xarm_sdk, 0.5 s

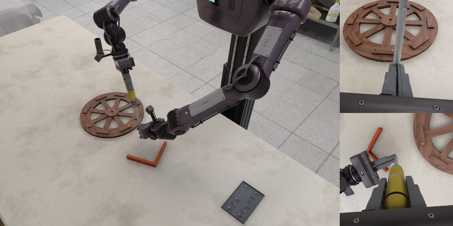R 435 -201 996, 13 42 -90, -33 -83 -44, 29. L 460 -114 836, -5 -82 -57, -99 12 -9, 1. Base. Camera 950 569 1739, -50 -51 -70, -71 70 -1
right.set_servo_cartesian([435.5, -200.9, 996.0, -153.8, 2.0, -20.8])
right.set_gripper_position(228)
left.set_servo_cartesian([459.7, -114.2, 836.1, -170.8, -55.0, -104.8])
left.set_gripper_position(7)
base.move(0.0, 0.0, 0.0)

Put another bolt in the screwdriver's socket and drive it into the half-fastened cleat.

right.set_servo_cartesian([434.6, -201.1, 998.1, -153.7, 2.0, -20.7])
right.set_gripper_position(1)
left.set_servo_cartesian([459.6, -114.0, 836.4, -171.0, -55.0, -104.6])
left.set_gripper_position(2)
base.move(0.0, 0.1, 0.0)
